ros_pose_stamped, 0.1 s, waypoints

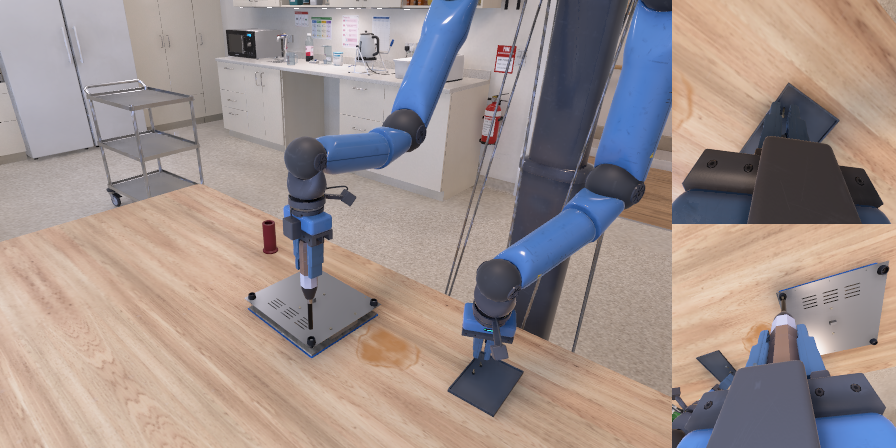R 593 -118 224, 1 0 -100, 0 -100 0, 33. L 335 135 40, -24 -16 -96, -58 82 1, 11. Base. Camera 1034 516 694, -56 -70 -44, -78 63 0
right_pose: {position: {x: 0.5934, y: -0.1177, z: 0.2242}, orientation: {x: -1.000, y: 0.000, z: -0.003, w: 0.001}}
right_gripper: {position: 0.0329}
left_pose: {position: {x: 0.3351, y: 0.1349, z: 0.0400}, orientation: {x: 0.300, y: -0.943, z: 0.040, w: 0.138}}
left_gripper: {position: 0.0106}
base: {forward: 0.0000, left: 0.0000, turn_left: 0.000}

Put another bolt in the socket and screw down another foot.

right_pose: {position: {x: 0.5936, y: -0.1176, z: 0.2251}, orientation: {x: -1.000, y: 0.000, z: -0.004, w: 0.005}}
right_gripper: {position: 0.0229}
left_pose: {position: {x: 0.3361, y: 0.1378, z: 0.0287}, orientation: {x: 0.284, y: -0.935, z: 0.060, w: 0.206}}
base: {forward: -0.0005, left: 0.0002, turn_left: 0.000}
